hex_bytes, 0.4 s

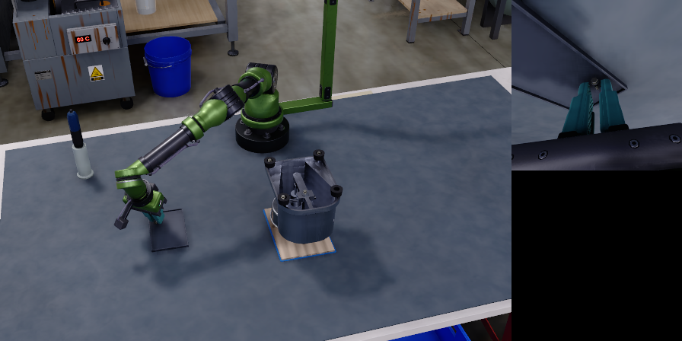R -286 1185 1304, 16 91 38, -93 1 37, 13. Camera 1209, -1 62 78, 100 2 0

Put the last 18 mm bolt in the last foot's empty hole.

80B802825800800800FF6
